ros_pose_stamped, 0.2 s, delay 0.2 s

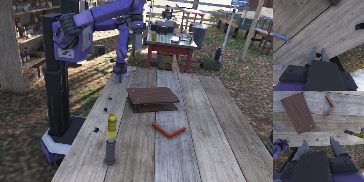R 529 -385 412, 15 -11 -98, 21 -97 14, 76. L 399 -98 62, -4 1 -100, -71 -70 2, 19. Base. Camera 598 -1463 685, -4 89 -45, 99 10 10
right_pose: {position: {x: 0.5289, y: -0.3850, z: 0.4121}, orientation: {x: 0.990, y: 0.109, z: 0.070, w: 0.061}}
right_gripper: {position: 0.0760}
left_pose: {position: {x: 0.3987, y: -0.0985, z: 0.0619}, orientation: {x: 0.923, y: -0.385, z: -0.021, w: 0.002}}
left_gripper: {position: 0.0194}
base: {forward: 0.0000, left: 0.0000, turn_left: 0.000}

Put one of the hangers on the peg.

right_pose: {position: {x: 0.5382, y: -0.3108, z: 0.3677}, orientation: {x: 0.952, y: 0.233, z: 0.152, w: 0.124}}
right_gripper: {position: 0.0650}
left_pose: {position: {x: 0.4295, y: -0.0653, z: 0.0955}, orientation: {x: 0.967, y: -0.242, z: -0.080, w: 0.008}}
left_gripper: {position: 0.0000}
